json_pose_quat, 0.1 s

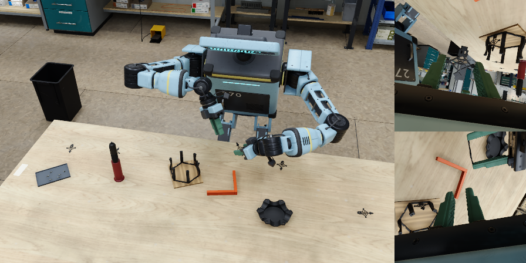R 430 -55 995, 34 40 -85, 55 65 53, 20. L 452 47 932, -49 -63 -61, 81 -59 -4, 47. Base. Camera 1745 185 2098, -75 -19 -64, -23 97 -3
{"right": {"position": [0.430, -0.055, 0.995], "rotation": [0.095, 0.329, 0.904, 0.257], "gripper": 0.020}, "left": {"position": [0.452, 0.047, 0.932], "rotation": [0.185, 0.797, 0.412, -0.401], "gripper": 0.047}, "base": [0.000, 0.000, 0.000]}

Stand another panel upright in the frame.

{"right": {"position": [0.429, -0.055, 0.995], "rotation": [0.095, 0.329, 0.904, 0.258]}, "left": {"position": [0.455, 0.001, 0.943], "rotation": [0.201, 0.792, 0.386, -0.429], "gripper": 0.043}}
